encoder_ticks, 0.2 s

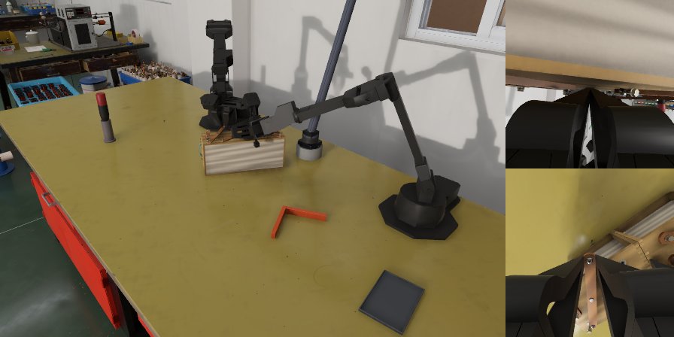R joints 53 3 102 2 76 24, 273 -180 143, -3 0 -100, -47 88 2, 12. L joints 59 29 87 77 43 -99, 245 -105 136, -26 -85 -46, 96 -29 -1, 0. Camera 1002 781 664, -58 -64 -50, -74 67 1
2648,2081,3210,2067,2916,2323,12,2723,2379,3038,2926,2532,921,0

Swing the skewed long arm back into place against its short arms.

2648,2081,3210,2067,2916,2323,2,2723,2379,3038,2926,2532,921,0
